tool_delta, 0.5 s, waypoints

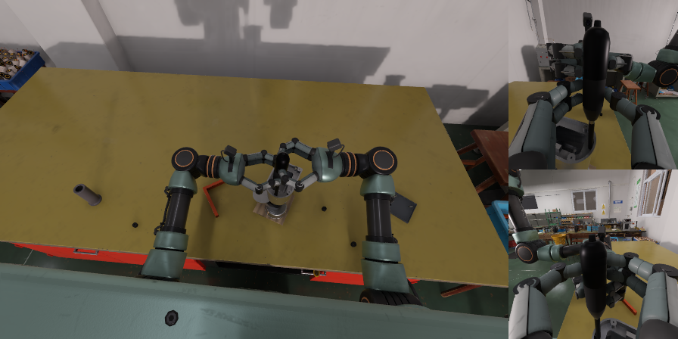R 54 447 299, -100 -1 -1, -1 0 100, 27, tips 0 -21 128, 12 23 130, -12 23 130. L 59 490 302, 99 -1 -13, -13 1 -99, 26, tips 0 22 145, 12 -21 146, -12 -21 146. Base. Camera 799, 0 84 54, 100 0 0

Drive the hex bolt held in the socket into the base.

R498501500500500500485t500512495i500488495m500488495 L498499499500500500485t500475489i500519492m500518494 B500500500
